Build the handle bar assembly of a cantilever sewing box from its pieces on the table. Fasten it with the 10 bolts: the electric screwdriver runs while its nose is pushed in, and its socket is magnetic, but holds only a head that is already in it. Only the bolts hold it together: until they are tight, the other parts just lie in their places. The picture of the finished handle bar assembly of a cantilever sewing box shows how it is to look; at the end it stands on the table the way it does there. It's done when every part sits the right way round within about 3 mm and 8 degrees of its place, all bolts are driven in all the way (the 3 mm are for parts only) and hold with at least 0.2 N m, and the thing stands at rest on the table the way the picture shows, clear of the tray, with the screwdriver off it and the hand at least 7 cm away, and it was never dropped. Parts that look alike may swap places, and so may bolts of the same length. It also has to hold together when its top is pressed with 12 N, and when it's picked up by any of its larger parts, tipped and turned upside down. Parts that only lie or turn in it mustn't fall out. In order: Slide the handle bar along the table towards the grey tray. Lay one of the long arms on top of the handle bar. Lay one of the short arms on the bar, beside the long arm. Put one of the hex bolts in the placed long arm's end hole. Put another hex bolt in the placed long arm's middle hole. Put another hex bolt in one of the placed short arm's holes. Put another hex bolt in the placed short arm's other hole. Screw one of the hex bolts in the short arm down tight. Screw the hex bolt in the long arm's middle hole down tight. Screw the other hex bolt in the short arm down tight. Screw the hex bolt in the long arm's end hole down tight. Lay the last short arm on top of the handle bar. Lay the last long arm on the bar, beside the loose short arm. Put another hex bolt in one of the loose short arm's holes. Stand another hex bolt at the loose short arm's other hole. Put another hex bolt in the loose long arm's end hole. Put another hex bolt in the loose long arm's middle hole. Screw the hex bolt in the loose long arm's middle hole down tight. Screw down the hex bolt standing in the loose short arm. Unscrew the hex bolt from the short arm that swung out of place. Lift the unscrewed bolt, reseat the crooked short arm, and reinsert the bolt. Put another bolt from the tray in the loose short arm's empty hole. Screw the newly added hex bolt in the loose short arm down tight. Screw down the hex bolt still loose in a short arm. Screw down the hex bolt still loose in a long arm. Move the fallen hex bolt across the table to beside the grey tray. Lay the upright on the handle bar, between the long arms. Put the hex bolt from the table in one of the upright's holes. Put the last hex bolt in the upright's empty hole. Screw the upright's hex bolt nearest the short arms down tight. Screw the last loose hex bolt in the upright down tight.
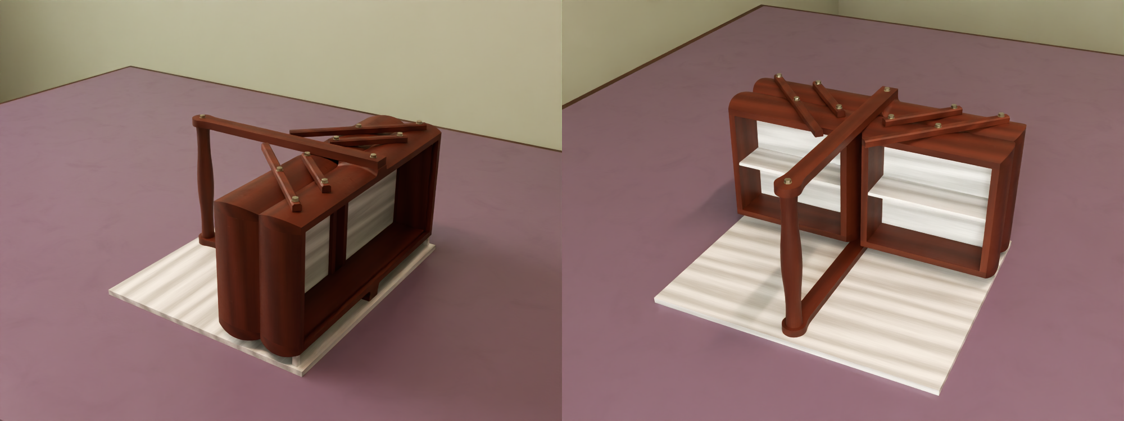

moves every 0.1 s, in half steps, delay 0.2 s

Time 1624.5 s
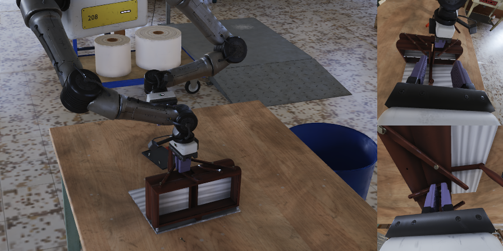C527 R504748657498600504432496573009e431670636 L491723693534537414407499463054e546687772

R500500500500382500500e517474493
R500500500499380502500
R503500500500380500500
R502500501500382500500
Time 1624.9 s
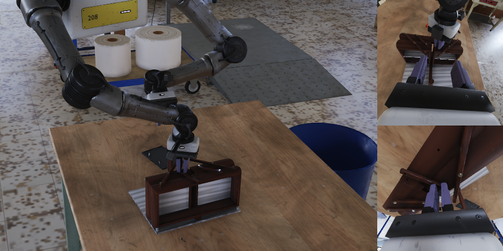C527 R503749656496600500400496492009e434664635 L491723693534537414407499463054e546687772

R500500500500382500500e514478493
R500500500500380500500
R501498498500380500491
R500500500500380500500
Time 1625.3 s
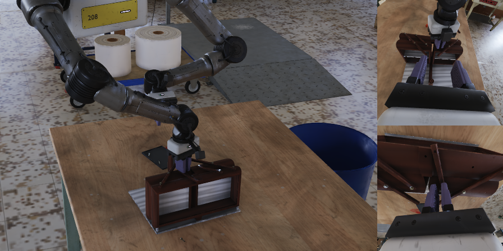C527 R503749654497600497444496418009e437660634 L491723693534537414407499463054e546688772

R500500500500400500500e511482499
R499500502500446500500
hold
R499500502502498501500
